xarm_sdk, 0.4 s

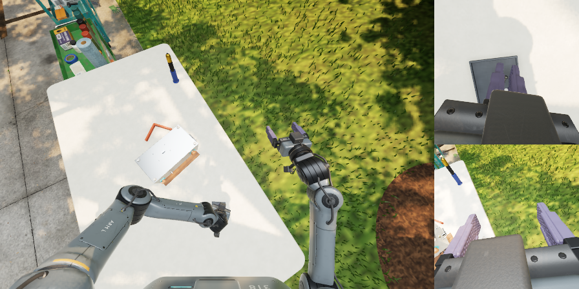R 505 -249 1183, 89 15 -43, 17 -99 0, 94. L 226 -25 782, 30 -11 -95, -34 -94 0, 12. Base. Head 0 69. Camera 216 0 1757, 36 0 -93, 0 -100 0
right.set_servo_cartesian([505.5, -248.6, 1183.4, -179.7, -64.7, 9.4])
right.set_gripper_position(850)
left.set_servo_cartesian([225.8, -25.0, 782.1, -180.0, -18.5, -19.7])
left.set_gripper_position(108)
base.move(0.0, 0.0, 0.0)
head.move(0.0, 68.8)

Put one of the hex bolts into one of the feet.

right.set_servo_cartesian([505.5, -248.4, 1183.5, -179.6, -64.7, 9.3])
left.set_servo_cartesian([225.4, -24.9, 780.2, -180.0, -18.5, -19.7])
left.set_gripper_position(0)
